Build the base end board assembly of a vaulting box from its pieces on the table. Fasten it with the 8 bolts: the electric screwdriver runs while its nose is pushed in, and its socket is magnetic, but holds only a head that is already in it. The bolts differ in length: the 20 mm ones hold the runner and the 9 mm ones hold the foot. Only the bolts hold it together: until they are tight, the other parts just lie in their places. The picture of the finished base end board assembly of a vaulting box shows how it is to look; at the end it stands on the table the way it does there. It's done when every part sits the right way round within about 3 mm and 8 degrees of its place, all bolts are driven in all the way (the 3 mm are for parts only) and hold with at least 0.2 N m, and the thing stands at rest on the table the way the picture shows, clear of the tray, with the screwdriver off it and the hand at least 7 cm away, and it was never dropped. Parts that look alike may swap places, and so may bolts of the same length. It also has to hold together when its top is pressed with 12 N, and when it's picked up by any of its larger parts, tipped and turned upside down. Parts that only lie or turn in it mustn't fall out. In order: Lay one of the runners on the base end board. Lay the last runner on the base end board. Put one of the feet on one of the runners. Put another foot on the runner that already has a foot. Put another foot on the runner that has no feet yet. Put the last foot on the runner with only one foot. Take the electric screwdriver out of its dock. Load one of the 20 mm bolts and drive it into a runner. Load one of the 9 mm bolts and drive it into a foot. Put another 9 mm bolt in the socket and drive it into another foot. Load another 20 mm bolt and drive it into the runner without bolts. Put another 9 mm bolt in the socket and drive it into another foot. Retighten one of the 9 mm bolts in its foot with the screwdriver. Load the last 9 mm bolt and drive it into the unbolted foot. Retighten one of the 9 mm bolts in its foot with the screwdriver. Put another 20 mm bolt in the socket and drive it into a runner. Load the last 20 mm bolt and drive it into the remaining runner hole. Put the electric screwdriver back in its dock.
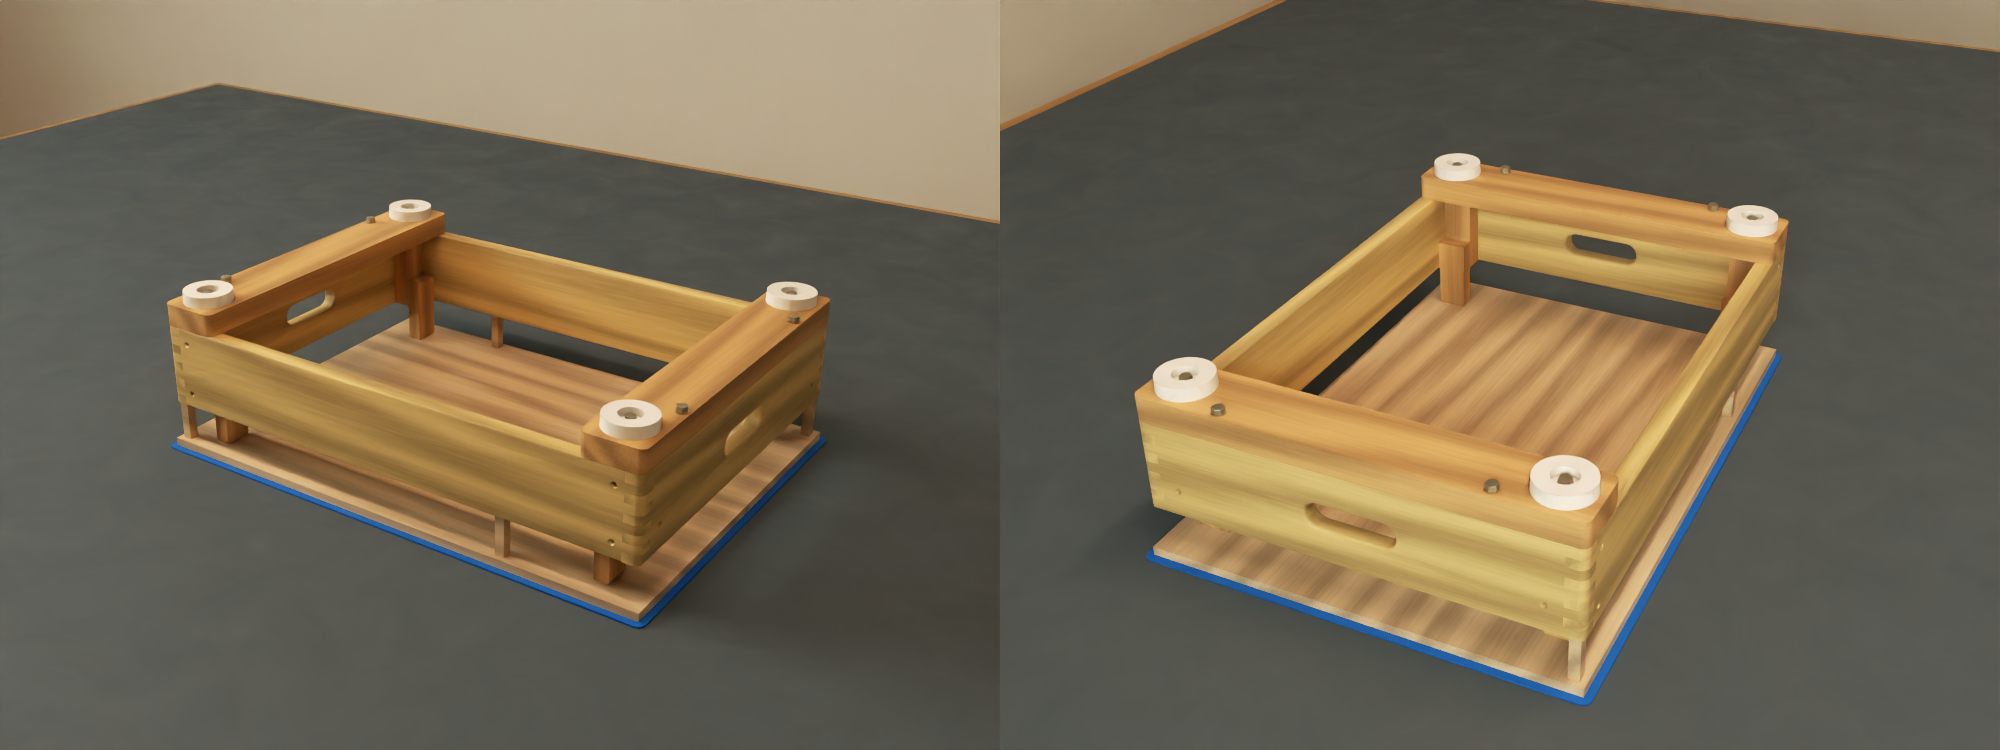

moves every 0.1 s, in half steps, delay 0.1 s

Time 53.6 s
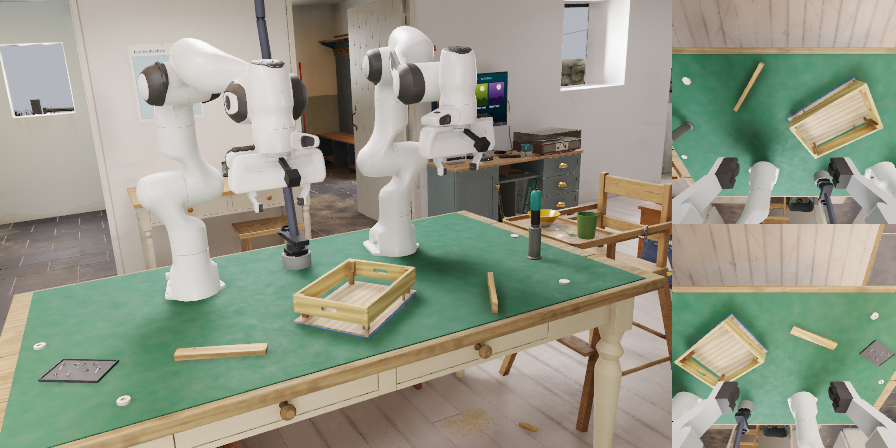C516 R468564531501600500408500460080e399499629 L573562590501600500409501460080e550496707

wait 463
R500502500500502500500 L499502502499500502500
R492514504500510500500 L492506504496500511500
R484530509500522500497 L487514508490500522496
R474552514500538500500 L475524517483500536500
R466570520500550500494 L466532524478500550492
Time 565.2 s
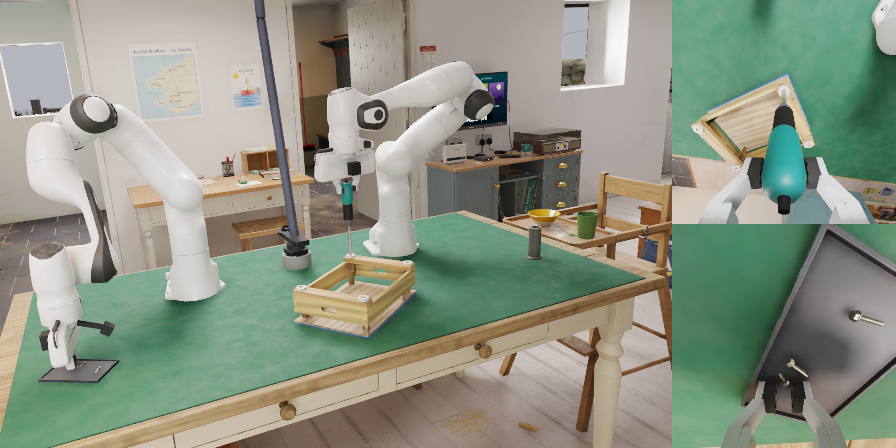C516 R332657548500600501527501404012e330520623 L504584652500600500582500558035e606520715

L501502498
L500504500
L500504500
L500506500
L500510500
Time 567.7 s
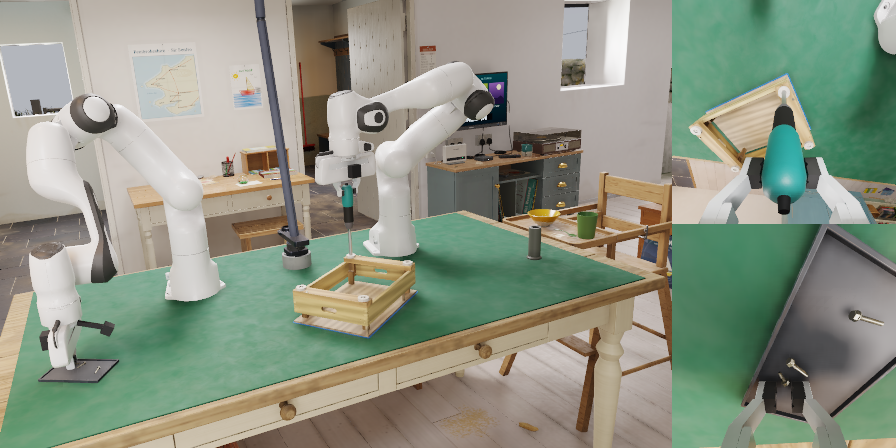C516 R332657548500600501527501404012e330520623 L504586652500600500582500558035e605520714

hold
hold
hold
hold
hold
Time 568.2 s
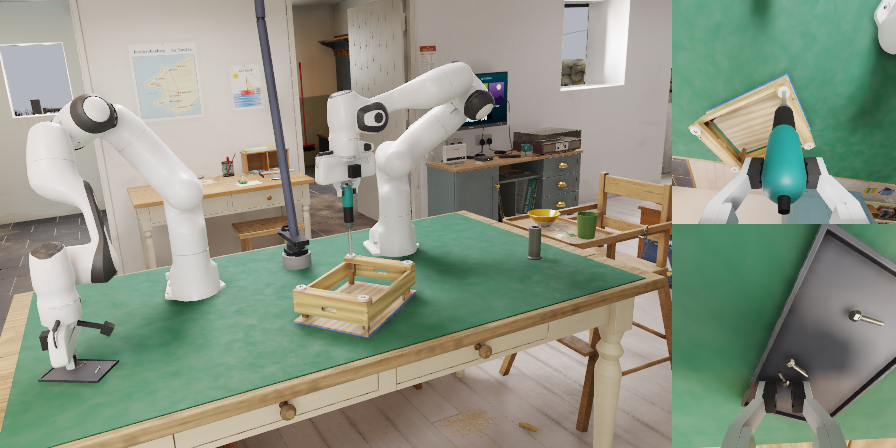C516 R332657548500600501527501404012e330520623 L504586652500600500582500558035e605520714

hold
hold
hold
hold
hold
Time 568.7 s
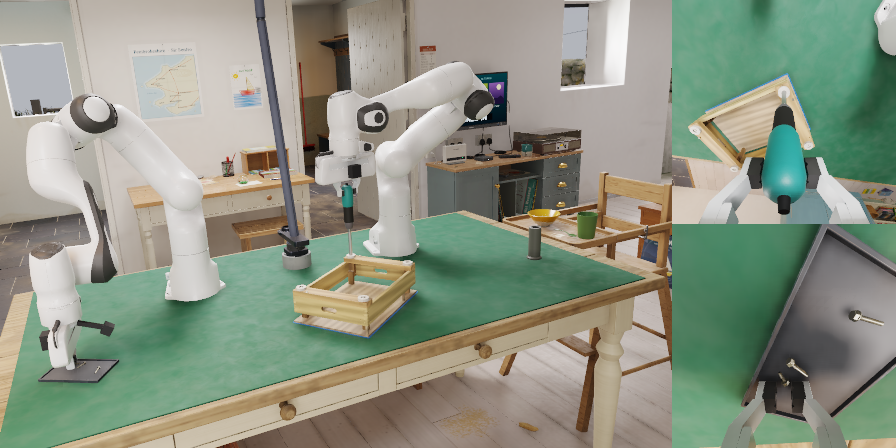C516 R332657548500600501527501404012e330520623 L504586652500600500581500558035e605520714

hold
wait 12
L500504500
R500502500 L500498500
L499494502
L499494502
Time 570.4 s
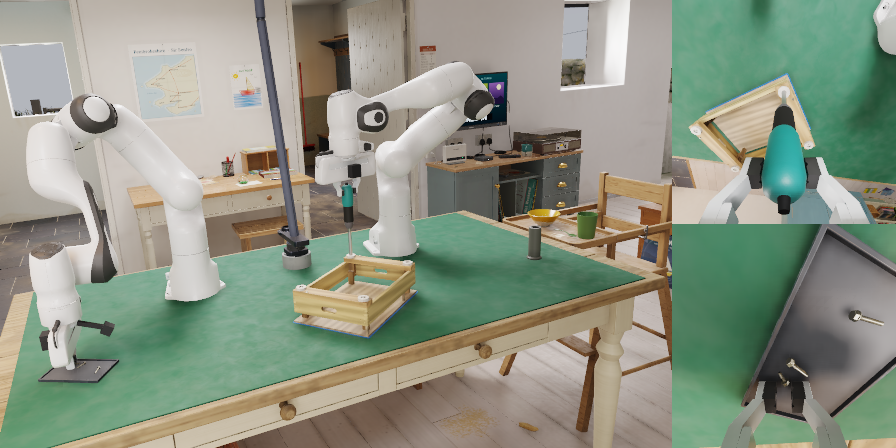C516 R332657548500600501527501404012e330520623 L504585652500600500582500558035e606520714

L500494500
L501492498
L501482498e498496506
L500470500
L500466500
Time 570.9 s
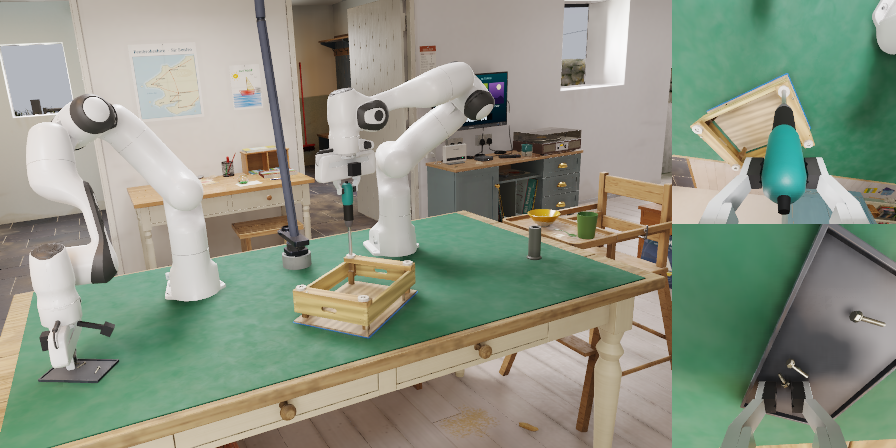C516 R332657548500600501527501404012e330520623 L504583652500600500582500558035e605520715

L499468502
L499476502
hold
hold
hold
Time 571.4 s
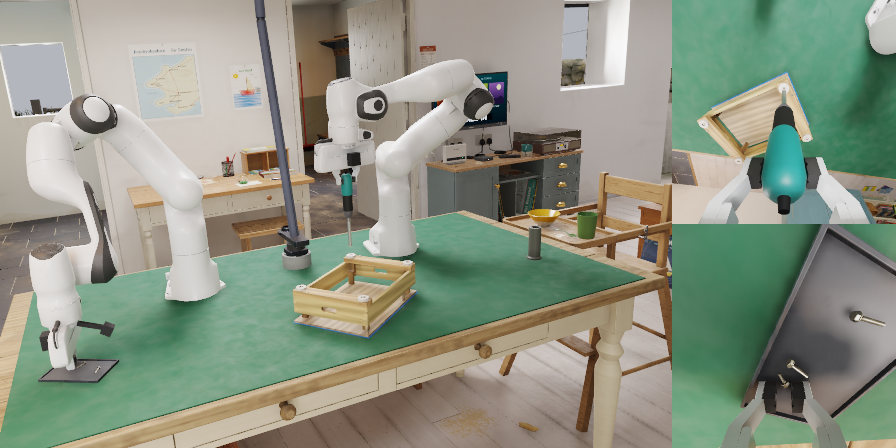C516 R332657548500600501527501404012e330520623 L504577652500600500582500558035e606520715

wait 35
L500496500
L496488494
L490480486
L480482466
L469488444
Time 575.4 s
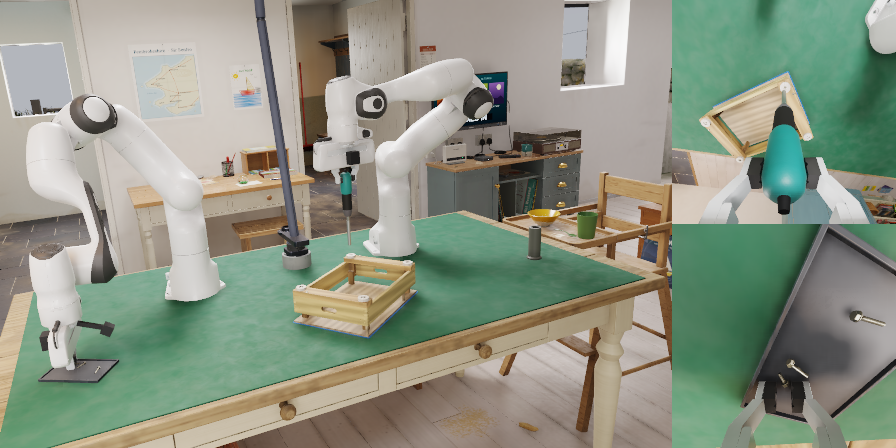C516 R332657548500600501527501404012e330520623 L503575650500600500582500558035e603518713

L458494426e438458453
L451494417
L450496414
L450496414
L450496414
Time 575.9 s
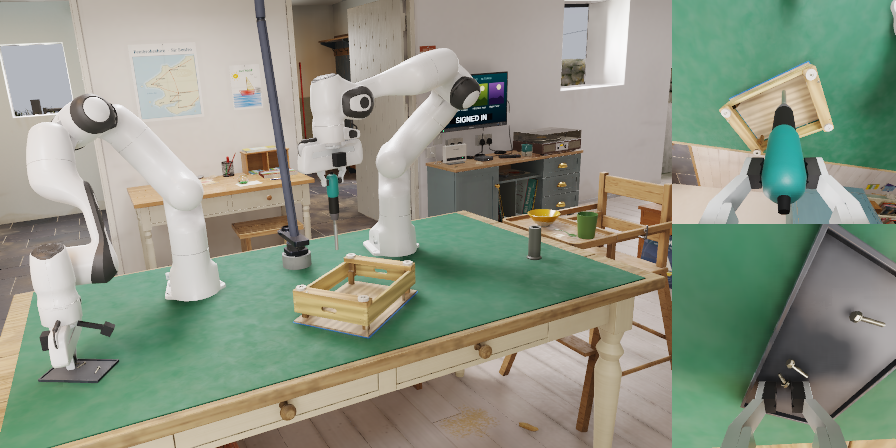C516 R332657548500600501527501404012e330520623 L491574630500600501582499558035e585508699

R500500500 L450496413
L450498413
L450500413
L451500417
L454500420
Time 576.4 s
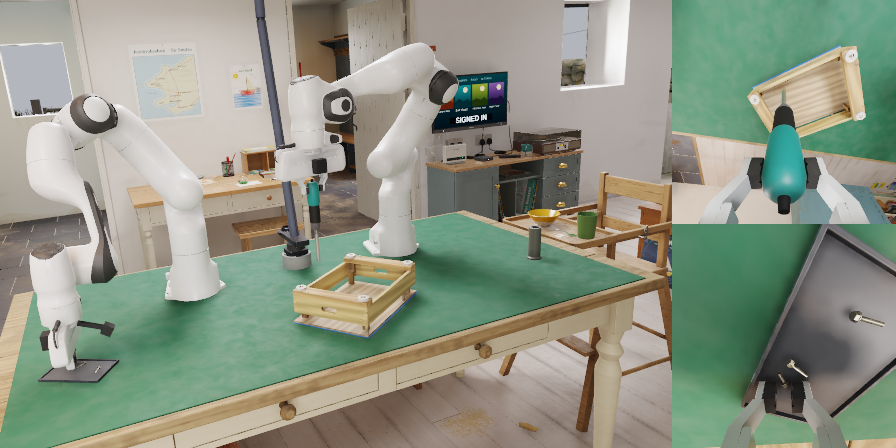C516 R332657548500600501527501404012e330520623 L479574607500600501582499558035e564507685

L460502433
L470506447
L480512467
R500500500 L488518485
L495512496
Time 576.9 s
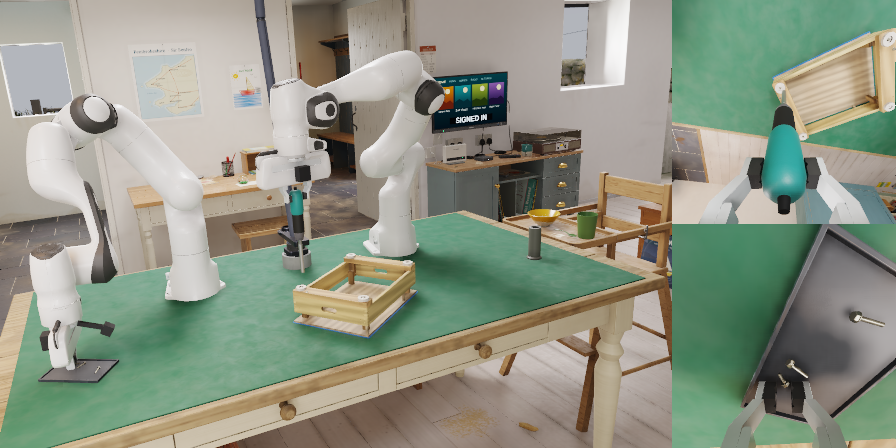C516 R332657548500600501527501404012e330520623 L470576593500600500582500558035e556512676

hold
hold
L500500500
R500500500
hold
hold
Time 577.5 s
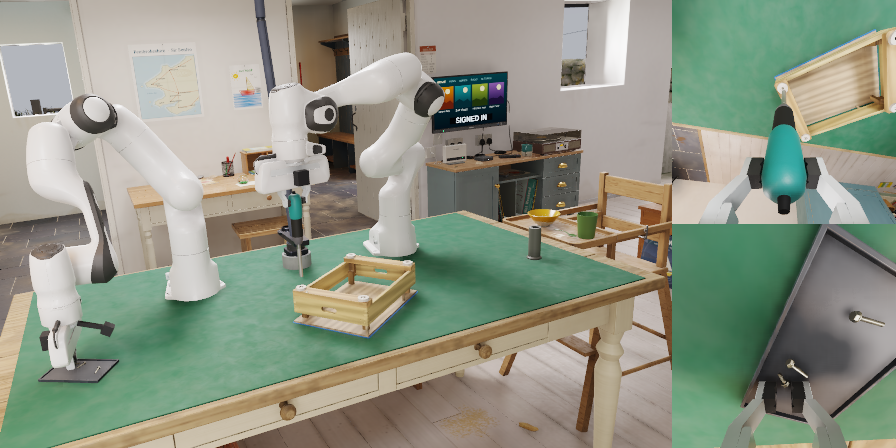C516 R332657548500600501527501404012e330520623 L470577593500600500582500558035e557513675

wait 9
L498502499
L497516497
L495526496
L496526499
L496516501
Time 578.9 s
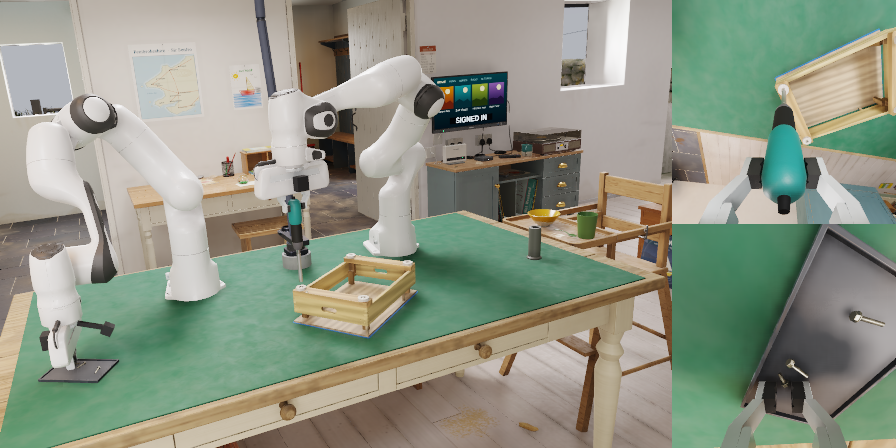C516 R332657548500600501527501404012e330520623 L469582593500600500582500558035e556514674

L500510500
L501506498
hold
hold
hold
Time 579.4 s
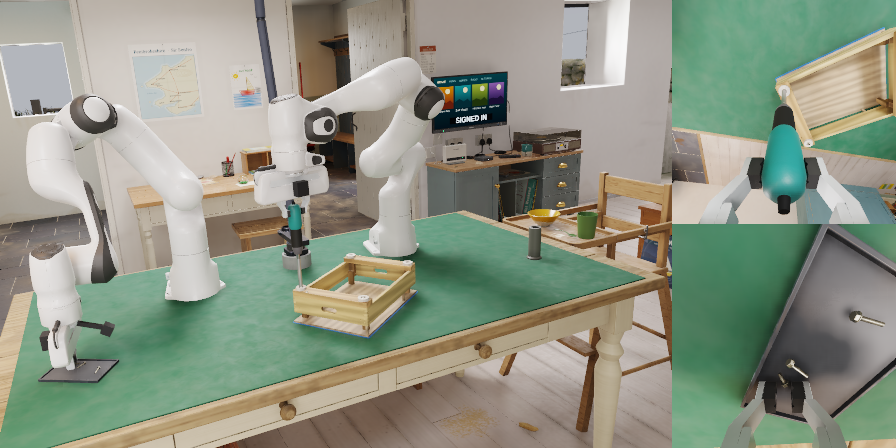C516 R332657548500600501527501404012e330520623 L469584592500600500582500558035e556515673

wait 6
L500500500
L501502503
L501504503
L500502500
L500504500
L500506500
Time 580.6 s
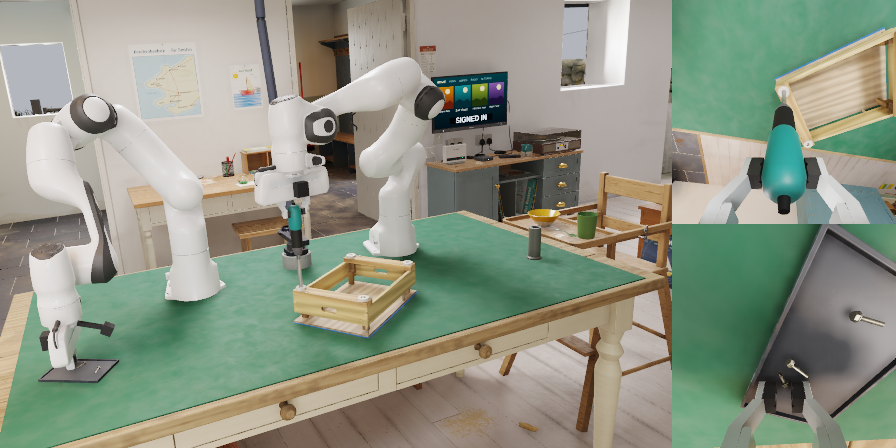C516 R332657548500600501527501404012e330520623 L469584593500600500582500558035e556515673

L500504500
L500506500
L500506500
hold
L502508501
